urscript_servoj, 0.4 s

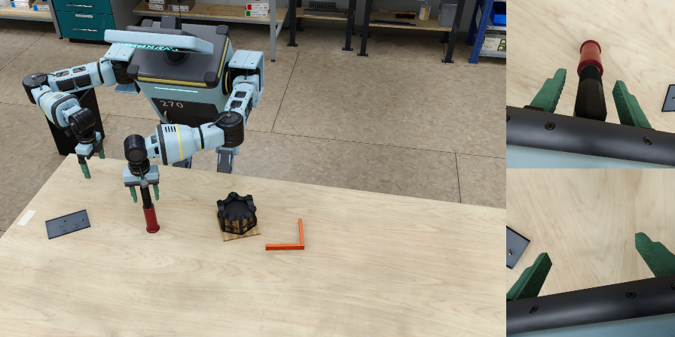R joints 111 64 -87 129 85 -89 -25, 399 -273 871, 0 0 -100, -100 0 0, 110. L joints 120 9 -90 72 -89 91 -98, 569 13 913, -1 0 -100, 34 -94 0, 62. Torso joints 377. Base. Camera 1742 699 2098, -75 -20 -64, -23 97 -3
servoj([1.9434, 1.1162, -1.5141, 2.2473, 1.4816, -1.5562, -0.4439]) # right
rq_move(0) # right
servoj([2.1029, 0.1515, -1.5645, 1.2482, -1.5525, 1.5887, -1.7025]) # left
rq_move(112) # left
set_torso([0.377])
set_base([0.000, 0.000, 0.0000])

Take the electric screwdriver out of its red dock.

servoj([2.0977, 0.1517, -1.5670, 1.2494, -1.5573, 1.5828, -1.7018]) # left
